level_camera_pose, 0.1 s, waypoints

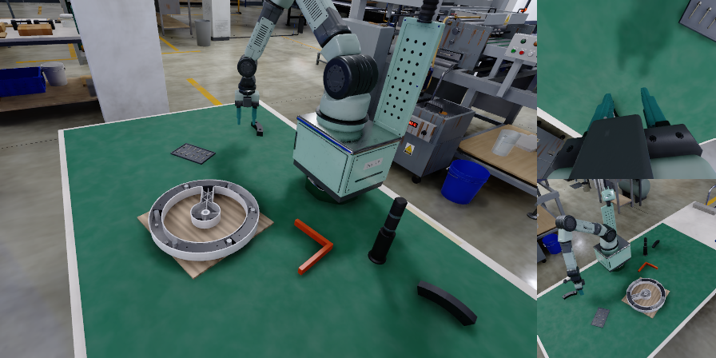R -59 515 1124, 0 100 0, -100 0 -9, 50. Camera 616, 4 58 81, 100 -6 0
R485629531500600500400500491050

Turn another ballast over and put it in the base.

R495631553500600500401500485054
